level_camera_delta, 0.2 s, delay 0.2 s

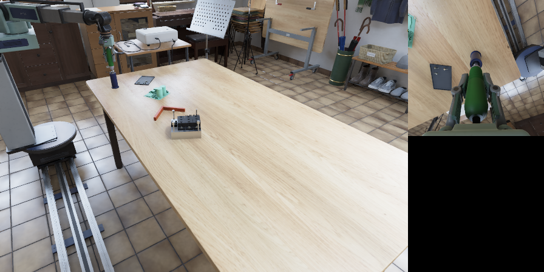R -568 486 1585, -1 100 0, -100 -1 -5, 31. Base. Camera 1428, 0 55 84, 100 -1 0

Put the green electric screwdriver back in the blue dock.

R500523500500500500470 B500500500
